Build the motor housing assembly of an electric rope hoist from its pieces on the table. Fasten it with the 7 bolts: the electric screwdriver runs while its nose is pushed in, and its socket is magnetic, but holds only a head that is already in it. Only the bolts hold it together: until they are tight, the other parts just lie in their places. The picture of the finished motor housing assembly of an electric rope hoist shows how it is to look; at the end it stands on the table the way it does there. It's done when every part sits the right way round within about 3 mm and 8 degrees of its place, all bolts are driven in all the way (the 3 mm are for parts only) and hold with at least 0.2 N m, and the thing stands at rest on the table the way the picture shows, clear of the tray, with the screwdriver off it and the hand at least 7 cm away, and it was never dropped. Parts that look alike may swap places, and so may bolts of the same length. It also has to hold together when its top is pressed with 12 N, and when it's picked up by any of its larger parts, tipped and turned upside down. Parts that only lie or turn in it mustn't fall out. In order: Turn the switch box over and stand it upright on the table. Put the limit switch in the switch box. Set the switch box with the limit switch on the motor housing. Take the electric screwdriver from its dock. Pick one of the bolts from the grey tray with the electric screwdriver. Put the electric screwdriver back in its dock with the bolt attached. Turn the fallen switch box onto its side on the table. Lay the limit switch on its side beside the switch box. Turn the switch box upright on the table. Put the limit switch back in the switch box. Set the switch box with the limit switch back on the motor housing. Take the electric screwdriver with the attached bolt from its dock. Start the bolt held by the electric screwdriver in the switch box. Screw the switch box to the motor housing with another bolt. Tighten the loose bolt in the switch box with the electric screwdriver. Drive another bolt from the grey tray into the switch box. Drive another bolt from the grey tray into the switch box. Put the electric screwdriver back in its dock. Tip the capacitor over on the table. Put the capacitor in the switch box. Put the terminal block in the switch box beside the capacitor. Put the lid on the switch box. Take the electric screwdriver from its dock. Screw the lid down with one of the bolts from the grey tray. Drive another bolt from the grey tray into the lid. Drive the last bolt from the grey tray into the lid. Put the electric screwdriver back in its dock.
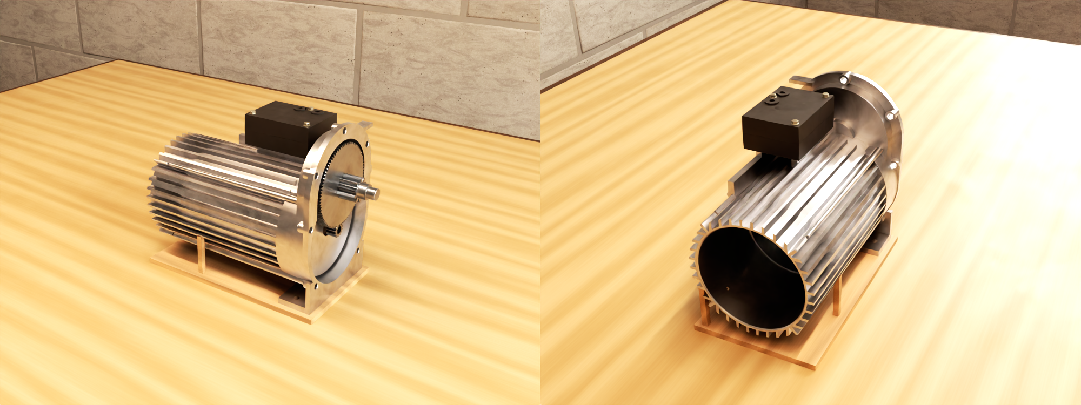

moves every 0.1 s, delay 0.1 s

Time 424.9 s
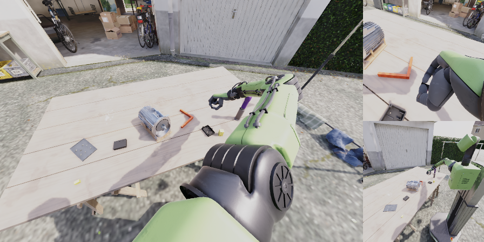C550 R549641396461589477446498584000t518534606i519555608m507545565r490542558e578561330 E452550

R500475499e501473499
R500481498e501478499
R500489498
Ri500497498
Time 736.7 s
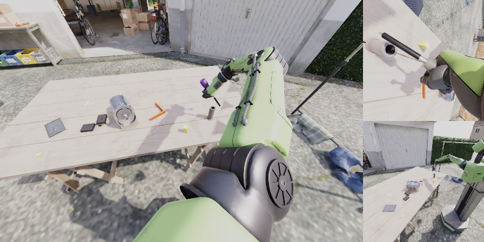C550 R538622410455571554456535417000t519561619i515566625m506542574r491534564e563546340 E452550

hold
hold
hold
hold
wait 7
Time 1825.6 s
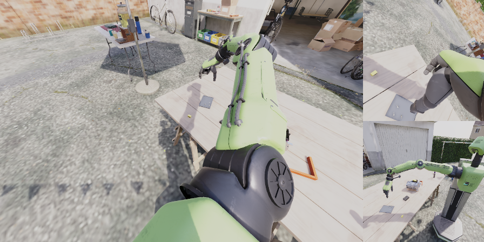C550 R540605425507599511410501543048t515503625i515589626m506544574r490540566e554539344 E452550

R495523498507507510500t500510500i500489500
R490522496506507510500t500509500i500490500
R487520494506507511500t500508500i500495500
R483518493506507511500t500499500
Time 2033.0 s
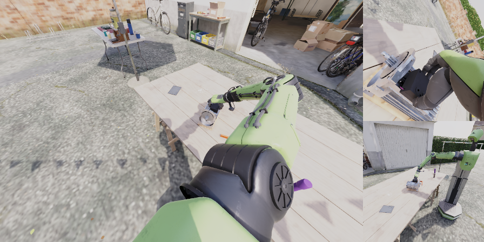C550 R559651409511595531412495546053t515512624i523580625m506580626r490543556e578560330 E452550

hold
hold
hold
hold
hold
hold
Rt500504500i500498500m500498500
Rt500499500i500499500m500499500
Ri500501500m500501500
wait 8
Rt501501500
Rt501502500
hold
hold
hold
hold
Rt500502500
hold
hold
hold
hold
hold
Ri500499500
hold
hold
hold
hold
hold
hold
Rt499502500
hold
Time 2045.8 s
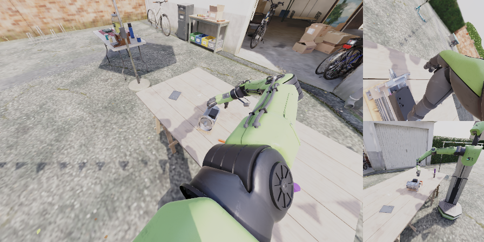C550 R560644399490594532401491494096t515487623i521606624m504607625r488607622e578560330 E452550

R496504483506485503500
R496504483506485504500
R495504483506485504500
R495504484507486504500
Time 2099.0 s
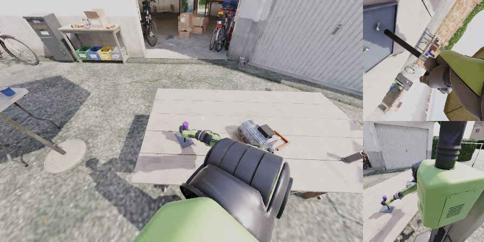C550 R503672381466514593408516464000t519561619i515566625m506540573r491535566e572615295 E452550

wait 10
Rt497518489
hold
hold
hold
hold
hold
hold
hold
hold
hold
R500500500
R501501501499501499500
R501503501499502499500
R500505500
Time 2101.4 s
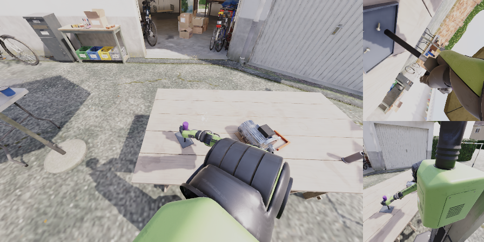C550 R503672382467515593408517465000t519561619i515566625m506540573r491535566e572616295 E452550

hold
hold
R500499499499500500500
hold
hold
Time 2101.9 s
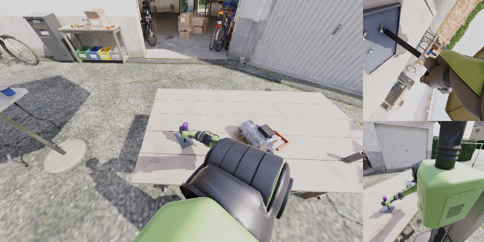C550 R503674382469515594407516466000t519561619i515566625m506540573r491535566e571617295 E452550

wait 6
R500500500
R501501500
R502500499
R503499499
R503499500
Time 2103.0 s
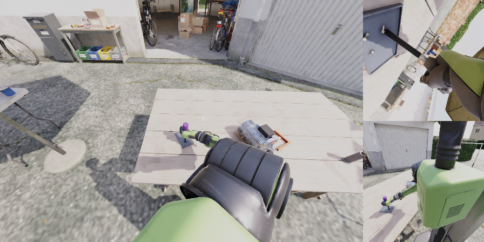C550 R504674382469515594407516466000t519561619i515566625m506540573r491535566e571617295 E452550

R503499501
R503499501
R503499500500499500500
R503499499
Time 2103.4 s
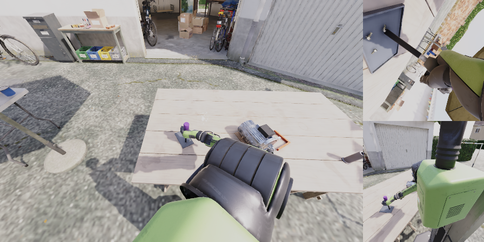C550 R505674382468515594407516466000t519561619i515566625m506540573r491535566e571616295 E452550

R503499499
R504499499
R504499499499499500500
R503499499
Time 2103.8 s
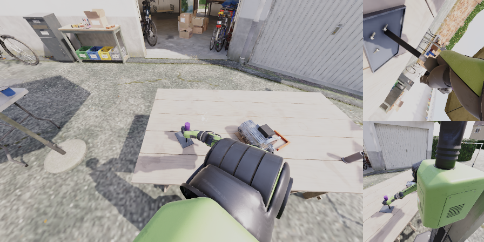C550 R506674382467515593408517465000t519561619i515566625m506540573r491535566e572616296 E452550

R503499499
R503499498500499499500
R503499497
R503499497499499500500
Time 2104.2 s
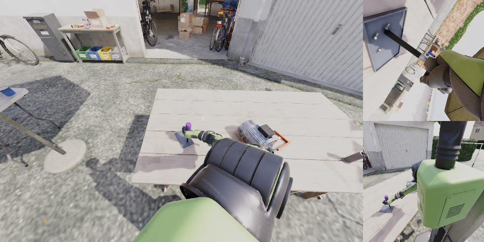C550 R508674382466515593408517464000t519561619i515566625m506540573r491535566e573615296 E452550

R502499497t497518489
R502499497499499500500
R501499497500499500500
R501499497500499500500
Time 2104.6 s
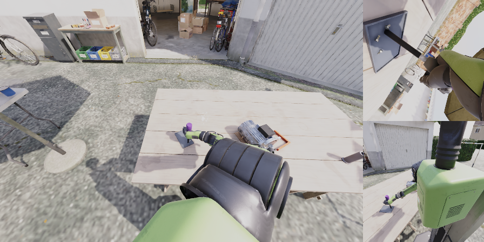C550 R509674381465515592409517462000t519561619i515566625m506540573r491535566e574614296 E452550

R502499496499499500500
R502499496499499500500
R502499497500499500500
R501499496500499500500
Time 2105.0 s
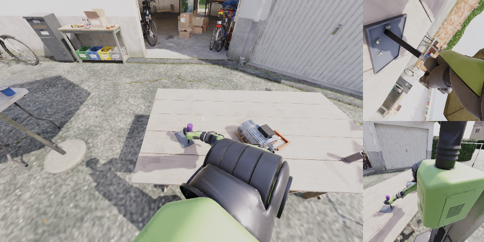C550 R509674379463515592409516461000t519561619i515566625m506540573r491535566e575613295 E452550

R501499496
R500499497499499500500
R500498499
R500499501
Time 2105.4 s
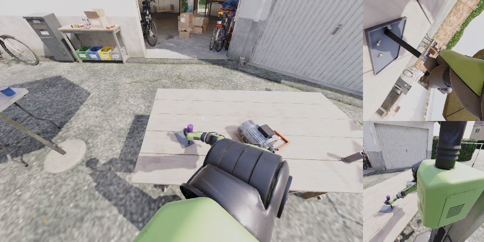C550 R510674378462515591410516460000t519561619i515566625m506540572r491535566e576613295 E452550

R500499502t496518488
R500496501
R498493500500498499500
R493494498t501520487
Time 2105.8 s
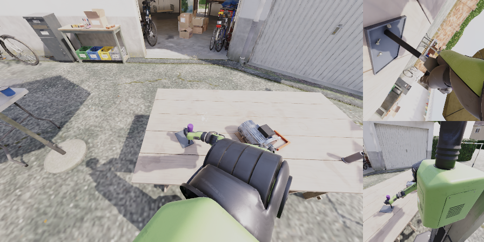C550 R510673379462515591410516459000t519561619i515566625m506540572r491535566e576613296 E452550

R489496496499500500500m501500496
R492497497
R497498498
hold
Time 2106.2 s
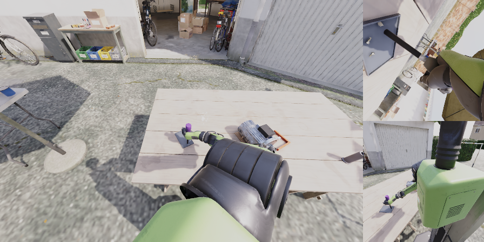C550 R506672378461515591410517459000t520561619i515566625m506540572r491535566e576612295 E452550

Rr500502495
hold
hold
hold
hold
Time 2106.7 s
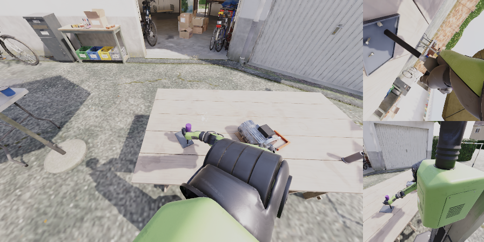C550 R506672378461515591410517459000t520561619i515566625m506540572r491535566e576612295 E452550

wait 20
R501499500
R503500500
R504500500500499500500
hold
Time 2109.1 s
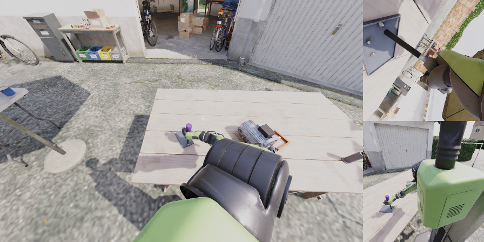C550 R507672378461515591410517459000t520561619i515566625m506540572r491535566e576612295 E452550

hold
hold
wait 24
R501499498
R503499494499498500500
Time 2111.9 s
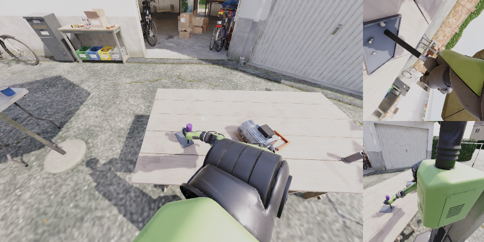C550 R508672378460515591411517458000t520561619i515566625m506540572r491535566e576612296 E452550

R504500491499497500500
hold
R500500498
hold
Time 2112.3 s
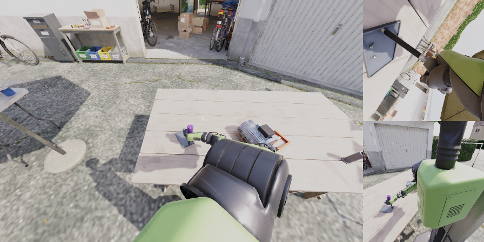C550 R509672375458515590412516456000t520561619i515566625m506540572r491535566e578611295 E452550

hold
R500500500499500499500
hold
R500499499
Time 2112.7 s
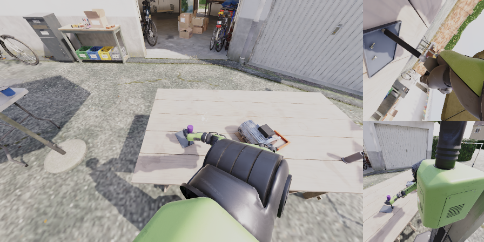C550 R509672375459515590412517456000t520561619i515566625m506540572r491535566e578611295 E452550

hold
R500499500
R500499500500500500500
R500499500
R500499500
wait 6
R500501499
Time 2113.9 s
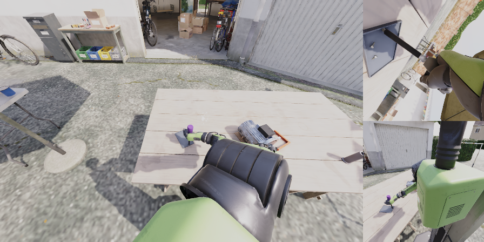C550 R509672376458515590412517456000t520561619i515566625m506540572r491535566e578611295 E452550

R500502499499501500500
R500502500
R500501500
hold
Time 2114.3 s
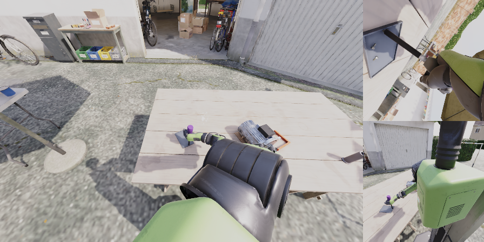C550 R509673376459515590411516457000t520561619i515566625m506540572r491535566e577612294 E452550

hold
hold
hold
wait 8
R498500503500501500500
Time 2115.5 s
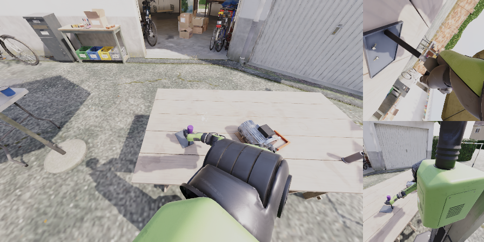C550 R509673376459515590411516457000t520561619i515566625m506540572r491535566e577612294 E452550

R494499507500503500500
R491499510499504499500
R490499511499505499500
R490499511500504500500
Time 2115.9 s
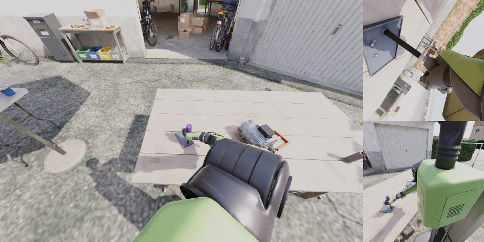C550 R507673378463515592410517461000t520561619i515565625m506540572r491535566e575614295 E452550

R491499511500504500500
R492499511499504500500
R491499511499504500500
R490500510499504500500
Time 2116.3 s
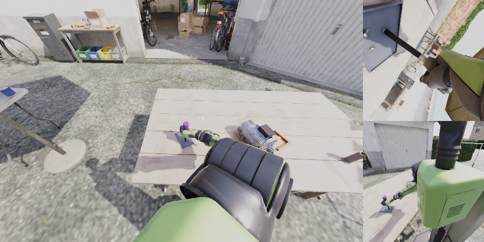C550 R503673384469515594407517467000t520561619i515565625m506540572r491535566e570617296 E452550

R490500509500504500500
R491499510500504500500
R491499511499504500500
R490499511499504500500
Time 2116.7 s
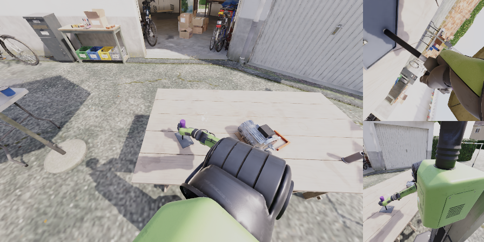C550 R499673389476514596405517473000t520561619i515565625m506540572r491535566e565620297 E452550

R490498511500504500500
R491499511500504500500
R491499510499504500500
R491499509499504500500
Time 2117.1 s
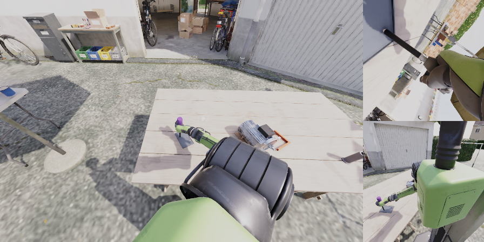C550 R495673394482514597403516480000t520561619i515565625m506540572r491535565e559622299 E452550

R492499509500503500500
R492499506500502500500
R493499501
R495499498
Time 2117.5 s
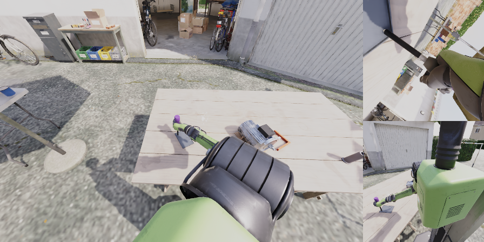C550 R492673398486514598403516484000t520561619i515565625m506540572r491535565e554624300 E452550

R497498497499500500500
R498498498
hold
R499498498
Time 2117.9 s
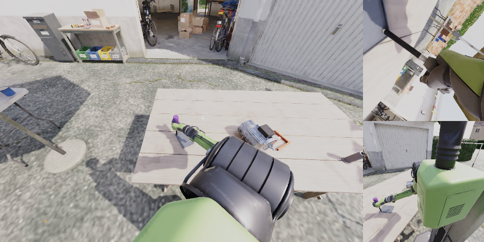C550 R490673398487514598403516485000t520561619i515565625m506540572r491535565e553625300 E452550

hold
R500498498
R501497499
R501495499
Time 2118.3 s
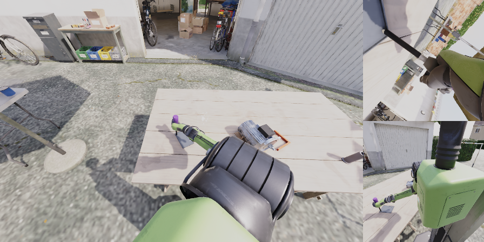C550 R490673397487514598403516485000t520561619i515565625m506540572r491535565e553625300 E452550

R500495499
R504497503
R509498509500501500500
R509499510
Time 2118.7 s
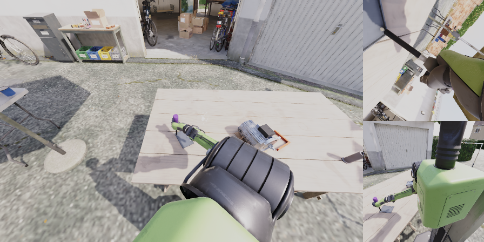C550 R491672398487514598403516485000t520561619i515565625m506540572r491535565e554624300 E452550

hold
R501499500499500500500
hold
hold
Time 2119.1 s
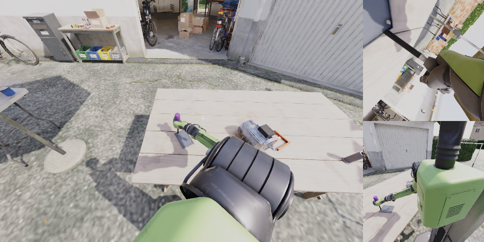C550 R493672401488514598402516486000t520561619i515565625m506540572r491535565e554623302 E452550

hold
hold
hold
hold
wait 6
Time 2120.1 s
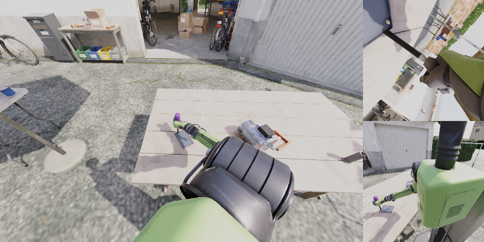C550 R493672401488514598402516486000t520561619i515565625m506540572r491535565e554623302 E452550

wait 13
R500498499
R500492499
R500488500499499500500
R500492500
R500497499
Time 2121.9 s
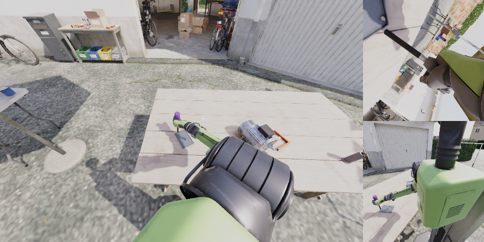C550 R493669401487514598402516485000t520561619i515565625m506540572r491535565e555622302 E452550

hold
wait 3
R501498499500499500500
R505495500502498498500
R511492502505497495500
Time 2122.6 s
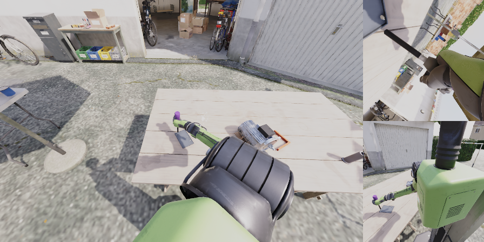C550 R493668401487513598403517485000t520561619i515565625m506540572r491535565e556622302 E452550

R516488503508495493500
R519485503510493491500
R519483501510492490500
R517481501510491491500
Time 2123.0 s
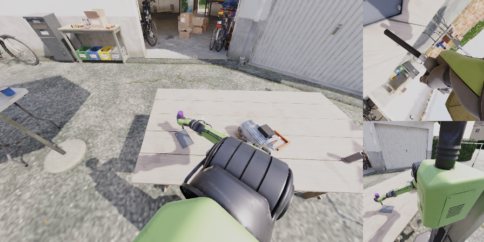C550 R500663403479502598407531480000t520561619i515565625m506540572r491535565e562618304 E452550

R515482501511491491500
R514483500511491491500
R512484499510491491500
R510483498510491491500
